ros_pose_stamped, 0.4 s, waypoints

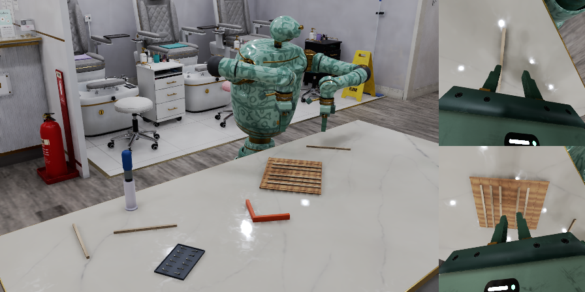R 511 -357 209, 1 0 -100, -82 57 -1, 20. L 418 33 98, -1 0 -100, -58 81 1, 45. Base. Camera 1692 -1598 816, -73 57 -38, 61 79 0
right_pose: {position: {x: 0.5113, y: -0.3570, z: 0.2093}, orientation: {x: -0.465, y: 0.885, z: -0.003, w: 0.003}}
right_gripper: {position: 0.0201}
left_pose: {position: {x: 0.4180, y: 0.0332, z: 0.0981}, orientation: {x: 0.306, y: -0.952, z: -0.002, w: 0.004}}
left_gripper: {position: 0.0448}
base: {forward: 0.0000, left: 0.0000, turn_left: 0.000}

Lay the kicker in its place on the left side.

right_pose: {position: {x: 0.4687, y: -0.3601, z: 0.2778}, orientation: {x: -0.531, y: 0.847, z: 0.002, w: -0.001}}
left_pose: {position: {x: 0.4138, y: -0.0055, z: 0.0732}, orientation: {x: 0.342, y: -0.940, z: 0.000, w: 0.001}}
